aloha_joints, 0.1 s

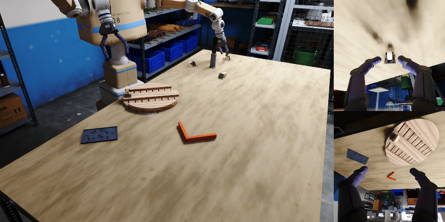R joints 129 40 -114 122 -72 0 80, 436 -269 263, 42 0 -91, 0 100 -1, 99, tips 0 -59 146, 0 57 147. L joints 87 54 -115 46 -59 -3 68, 431 672 58, 11 35 -93, -95 31 0, 39, tips 0 28 146, 0 -27 146. Torso joints 482. Base. Camera 1427 -863 606, -63 59 -51, 68 73 0
[1.525, 0.950, -2.002, 0.795, -1.034, -0.046, 1.192, 0.31, 0.000, 0.028, 0.146, 0.000, -0.027, 0.146, 2.254, 0.703, -1.987, 2.135, -1.255, -0.004, 1.390, 0.79, 0.000, -0.059, 0.146, 0.000, 0.057, 0.147, 0.482, 0.000, 0.000, 0.000]

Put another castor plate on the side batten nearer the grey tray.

[1.474, 0.914, -2.008, 0.702, -0.989, 0.000, 1.162, 0.31, 0.000, 0.029, 0.145, 0.000, -0.028, 0.146, 2.254, 0.703, -1.987, 2.136, -1.255, -0.004, 1.390, 0.79, 0.000, -0.058, 0.146, 0.000, 0.058, 0.147, 0.482, 0.000, 0.000, -0.001]
